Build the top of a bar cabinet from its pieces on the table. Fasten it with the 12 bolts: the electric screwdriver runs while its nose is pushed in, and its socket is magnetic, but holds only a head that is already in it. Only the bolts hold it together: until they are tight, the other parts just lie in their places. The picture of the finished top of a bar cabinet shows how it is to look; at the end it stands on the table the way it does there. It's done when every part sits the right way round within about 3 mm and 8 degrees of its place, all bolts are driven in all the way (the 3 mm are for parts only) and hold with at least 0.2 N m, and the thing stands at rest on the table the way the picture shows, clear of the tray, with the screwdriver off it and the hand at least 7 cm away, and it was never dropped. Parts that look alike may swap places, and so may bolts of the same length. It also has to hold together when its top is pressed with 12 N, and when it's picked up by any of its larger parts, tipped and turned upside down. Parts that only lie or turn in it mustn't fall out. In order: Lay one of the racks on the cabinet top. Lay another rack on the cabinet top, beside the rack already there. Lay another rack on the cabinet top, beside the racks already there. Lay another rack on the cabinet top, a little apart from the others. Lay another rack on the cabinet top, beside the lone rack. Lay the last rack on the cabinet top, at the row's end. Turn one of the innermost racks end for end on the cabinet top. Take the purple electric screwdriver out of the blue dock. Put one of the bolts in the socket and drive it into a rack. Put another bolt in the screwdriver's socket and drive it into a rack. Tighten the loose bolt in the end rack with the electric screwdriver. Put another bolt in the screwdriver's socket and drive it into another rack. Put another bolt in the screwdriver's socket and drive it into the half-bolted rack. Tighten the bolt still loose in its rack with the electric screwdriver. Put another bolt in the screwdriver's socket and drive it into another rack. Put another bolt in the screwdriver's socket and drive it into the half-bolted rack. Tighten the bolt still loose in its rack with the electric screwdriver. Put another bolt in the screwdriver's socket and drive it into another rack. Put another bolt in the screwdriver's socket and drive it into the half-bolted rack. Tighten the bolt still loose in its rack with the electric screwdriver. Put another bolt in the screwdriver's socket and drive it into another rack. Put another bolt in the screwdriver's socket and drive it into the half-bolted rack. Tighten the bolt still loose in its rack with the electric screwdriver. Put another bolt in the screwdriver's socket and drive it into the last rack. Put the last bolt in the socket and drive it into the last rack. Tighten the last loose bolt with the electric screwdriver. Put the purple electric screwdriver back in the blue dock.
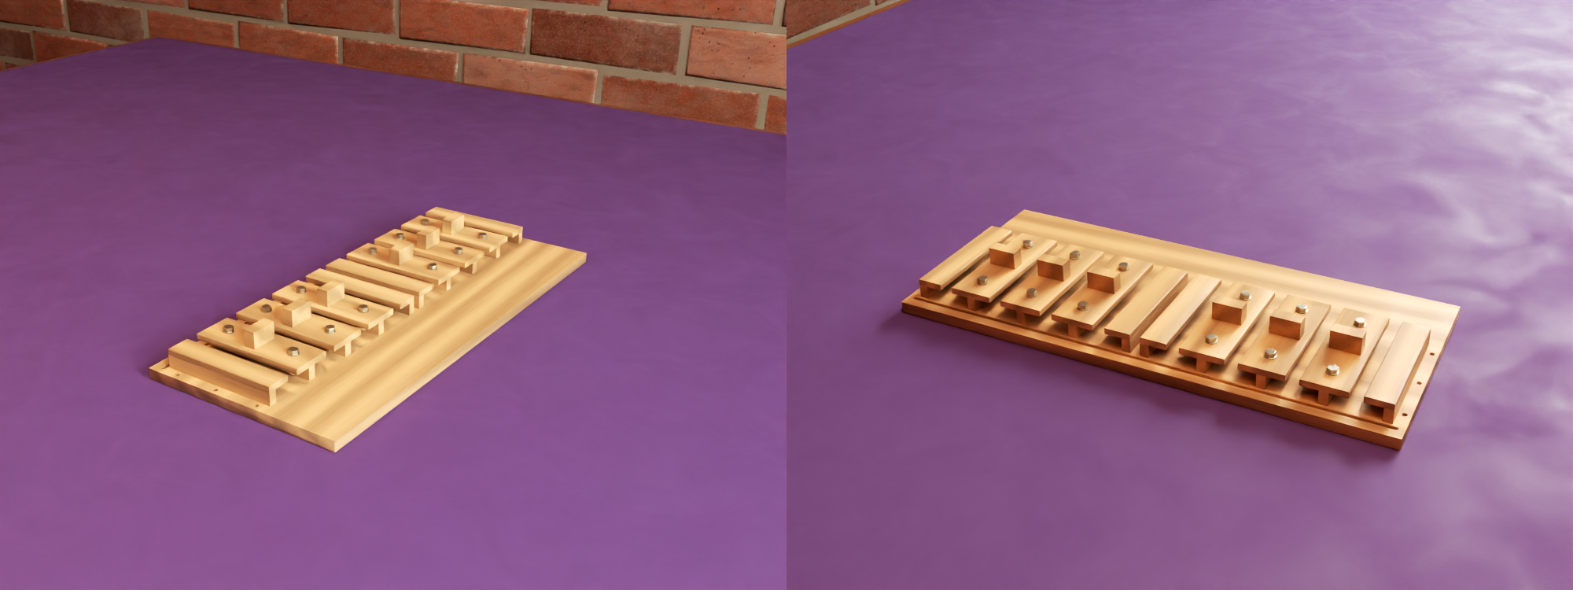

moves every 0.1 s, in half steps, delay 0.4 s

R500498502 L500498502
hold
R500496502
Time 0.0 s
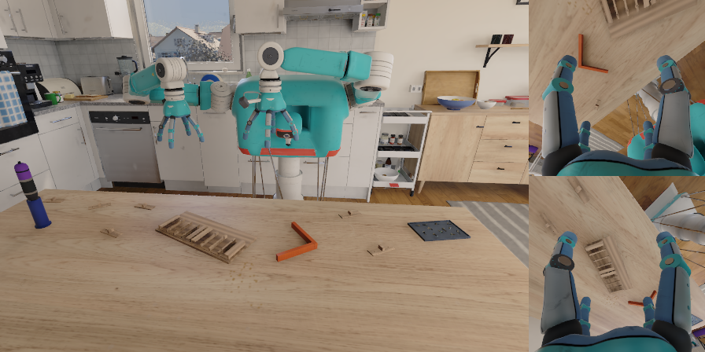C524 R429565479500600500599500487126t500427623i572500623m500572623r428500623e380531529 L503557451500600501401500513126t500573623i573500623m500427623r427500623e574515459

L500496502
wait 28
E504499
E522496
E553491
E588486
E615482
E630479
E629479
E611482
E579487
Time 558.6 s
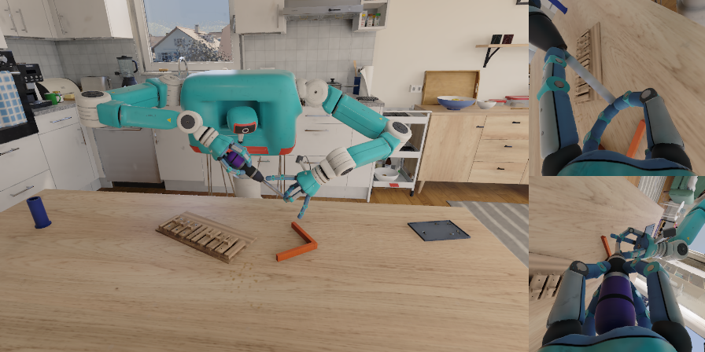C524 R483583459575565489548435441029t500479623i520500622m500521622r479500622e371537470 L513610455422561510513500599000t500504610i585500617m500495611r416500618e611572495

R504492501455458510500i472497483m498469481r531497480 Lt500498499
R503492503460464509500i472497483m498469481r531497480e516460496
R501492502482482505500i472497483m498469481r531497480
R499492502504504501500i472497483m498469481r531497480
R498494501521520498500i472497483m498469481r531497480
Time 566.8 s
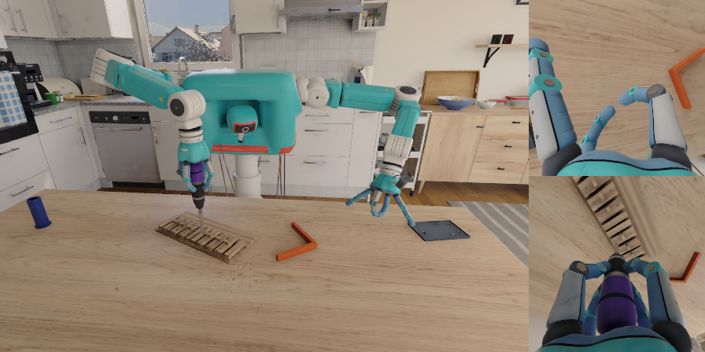C524 R452583428500600500595500470029t500479623i520500622m500521622r479500622e392511465 L581614432470588464438453437013t500513611i596500609m500487611r403500608e624544515

Ri472496483m497470481r531497480 L543502510523442513500
Ri472496483m497470481r531497480 L542502512523442513500
Ri472496483m497470481r531497480 L542502512521440513500
Ri472496483m497470481r531497480 L544502513520440510500
Ri472496483m497470481r531497480 L545500511520440510500
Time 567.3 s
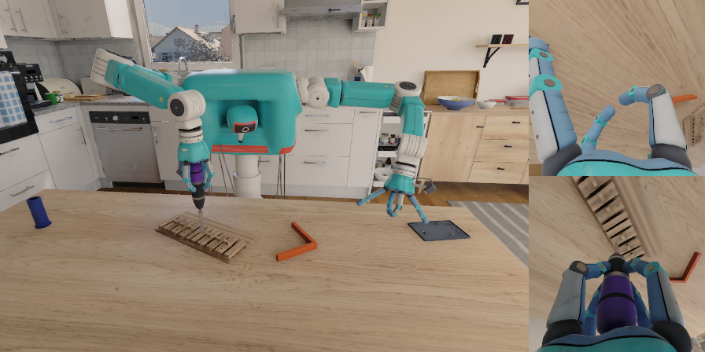C524 R452583428500600500595500470029t500479623i520500622m500521622r479500622e392511465 L593616435475592469488465407013t500513611i596500609m500487611r403500608e625541517

Ri472496483m497470481r531497480 L545500511520440510500
Ri472496483m497470481r531497480 L543502510520440510500
Ri472496483m497470481r531497480 L543502510519440508500
Ri472496483m497470481r531497480 L543502510517438507500
Ri472496483m497470481r531497480 L544502513517438507500
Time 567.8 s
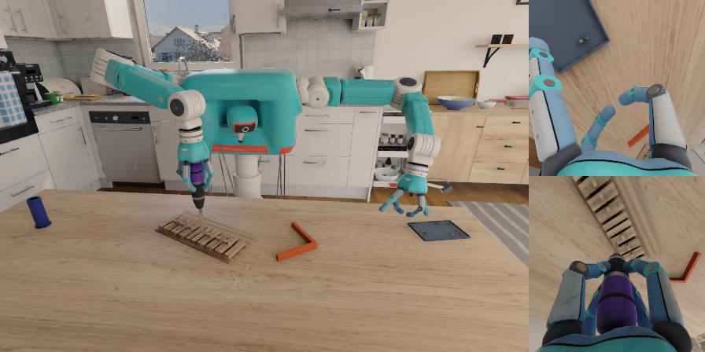C524 R452583428500600500595500470029t500479623i520500622m500521622r479500622e392511465 L605617438480595475544486411013t500513611i596500609m500487611r403500608e625537517

Ri472496483m497470481r531497480 L542502512517438507500
Ri472496483m497470481r531497480 L542502512517438505500
Ri472496483m497470481r531497480 L543502510515438505500
Ri472496483m497470481r531497480 L543502510514438502500
Ri472496483m497470481r531497480 L543502510514436502500
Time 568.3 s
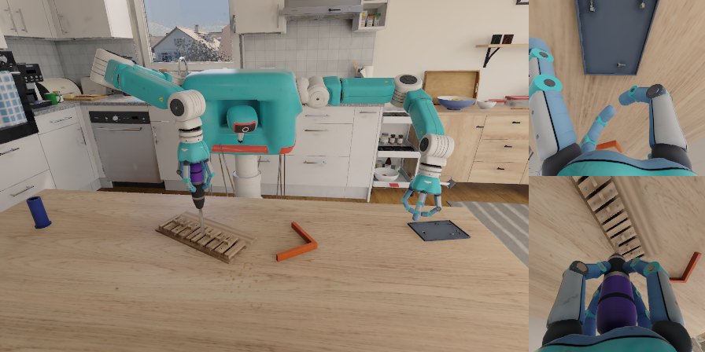C524 R452583428500600500595500470029t500479623i520500622m500521622r479500622e392511465 L616619441485597481586504448013t500513611i596500609m500487611r403500608e625535516

Ri472496483m497470481r531497480 L543500510514436502500
Ri472496483m497470481r531497480 L542500512512436501500e501510498
Ri472496483m497470481r531497480 L544502513512436501500
Ri472496483m497470481r531497480 L544502513511438499500
Ri472496483m497470481r531497480 L543502510511436499500
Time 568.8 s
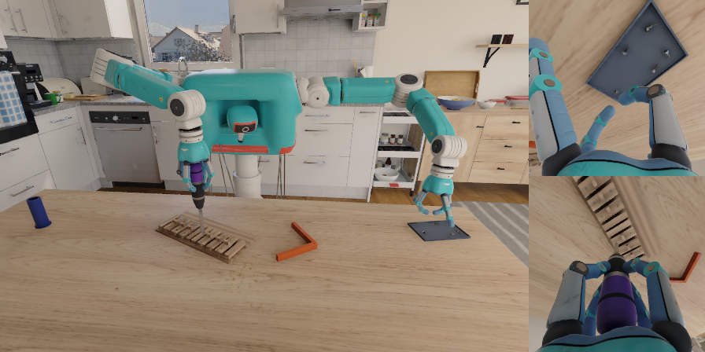C524 R452583428500600500595500470029t500479623i520500622m500521622r479500622e392511465 L628620443490599487599511506013t500513611i596500609m500487611r403500608e625535515

Ri472496483m497470481r531497480 L543502510509436497500
Ri472496483m497470481r531497480 L540502512509438497500
Ri472496483m497470481r531497480 L540502512507440496500
Ri472496483m497470481r531497480 L536502511507444496500
Ri472496483m497470481r531497480 L527502508505460497500
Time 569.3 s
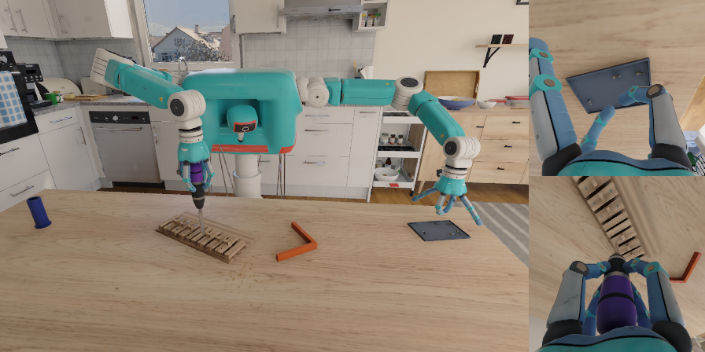C524 R452584428500600500595500470029t500479623i520500622m500521622r479500622e392510465 L640621446495600494578507562013t500513611i596500609m500487611r403500608e624537513

Ri472496483m497470481r531497480 L515500505502476499500
Ri472496483m497470481r531497480
Ri472496483m497470481r531497480
Ri472496483m497470481r531497480 L501496502
Ri472497483m497470481r531497480
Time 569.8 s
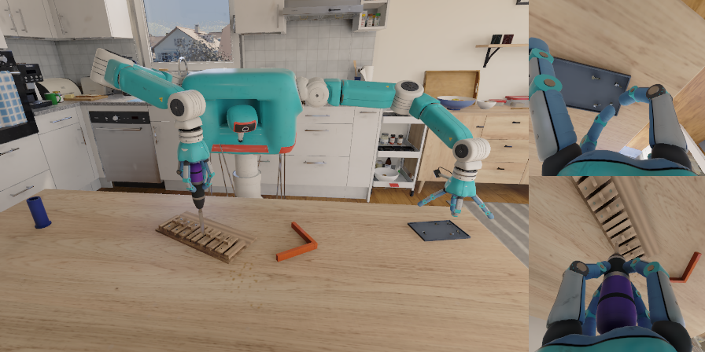C524 R452584428500600500595500470029t500479623i520500622m500521622r479500622e392510465 L649623449500600499542501591013t500513611i596500609m500487611r403500608e624540511

Ri472497483m497470481r531497480
Ri472497483m497470481r531497480
Ri472497483m497470481r531497480
Ri472497483m497470481r531497480
Ri472497483m497470481r531497480
Ri472497483m497470481r531497480
Ri472497483m497470481r531497480
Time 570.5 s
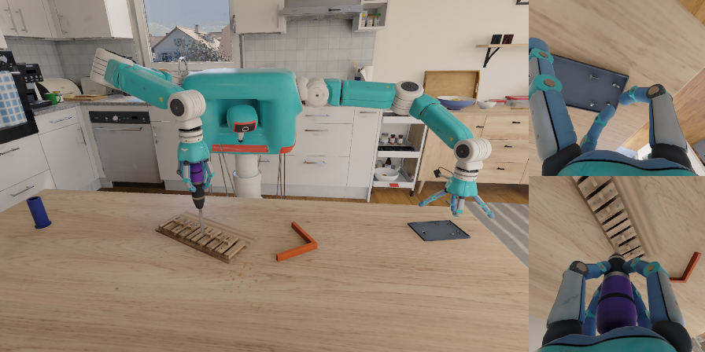C524 R452583428500600500595500470029t500479623i520500622m500521622r479500622e392510465 L649623449500600500540500592013t500513611i596500609m500487611r403500608e624540511

Ri472497483m497470481r531497480
Ri472497483m497470481r531497480
Ri472497483m497470482r531497480
Ri472497483m497470482r531497480
Ri472497483m497470481r531497480
Ri472497483m497470481r531497480
Ri472497483m497470481r531497480
Ri472497483m497470481r531497480
Ri472497483m497470481r531497480
Ri472497483m497470481r531497480
Ri472497483m497470481r531497480
Ri472497482m497470481r531497480
Ri472497482m497470481r531497480
Ri472497482m497470481r531497480
Ri472497483m497470481r531497480
Ri472497483m497470481r531497480
Ri472497483m497470481r531497480
Ri472497483m497470481r531497480
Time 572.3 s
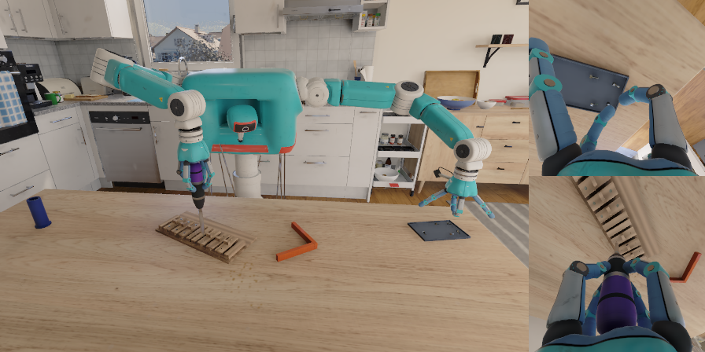C524 R452583428500600500595500470029t500479623i520500622m500521622r479500622e392510465 L649623449500600500540500592013t500513611i596500609m500487611r403500608e624540511

Ri472497483m497470481r531497480
Ri472497483m497470481r531497480
Ri472497483m497470481r531497480
Ri472497483m497470481r531497480
Ri472497483m497470481r531497480
Ri472497483m497470481r531497480
R499498502i472497483m497470481r531497480
R499502502i472497483m497470481r531497480
R499506502i472497483m497470481r531497480
R499506502i472497483m497470481r531497480
R499506502i472497483m497470481r531497480
R499504502i472497483m497470481r531497480
R499502502i472497483m497470481r531497480
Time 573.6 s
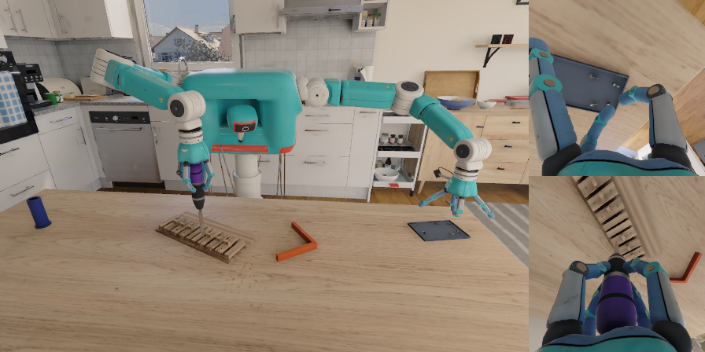C524 R452584428500600500595500470029t500479623i520500622m500521622r479500622e392511465 L649623449500600500540500592013t500513611i596500609m500487611r403500608e624540511

R499502502i472497483m497470481r531497480
R499502502i472497483m497470481r531497480
R501500502i472497483m497470481r531497480
R501498502i472497483m497470481r531497480
R500498500i472497483m497470481r531497480
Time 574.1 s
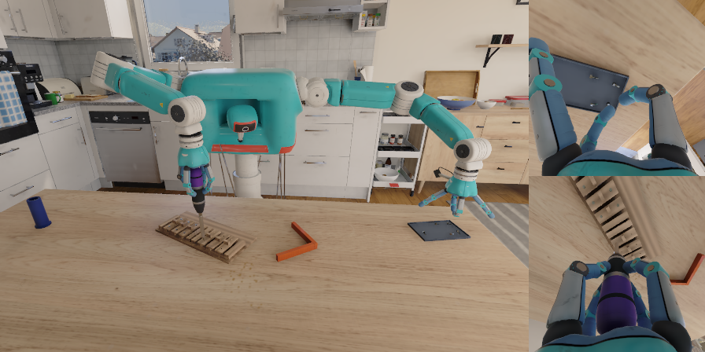C524 R452587428500600500595499470029t500479623i520500622m500521622r479500622e392513465 L649623449500600500540500592013t500513611i596500609m500487611r403500608e624540511

R500498500i472497483m497470481r531497480
R499498502i472497483m497470481r531497480
R499498502i472497483m497470481r531497480
R499498502i472497483m497470481r531497480
R499498502i472497483m497470481r531497480
